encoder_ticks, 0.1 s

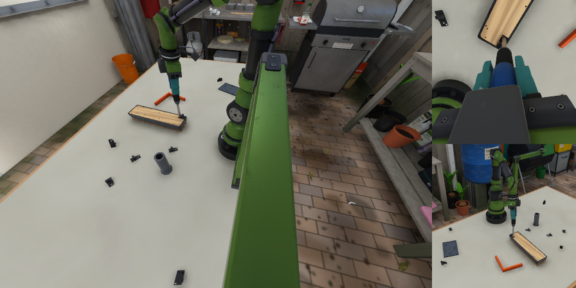R joints 26 -8 9 123 -16 69 -74, 294 -79 209, 13 -2 -99, 59 -80 9, 34. Camera -3 427 540, 14 -60 -78, -97 -23 0
2348,1952,2156,3443,1871,2831,1209,34

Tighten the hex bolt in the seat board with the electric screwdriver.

2348,1998,2155,3400,1854,2871,1198,24
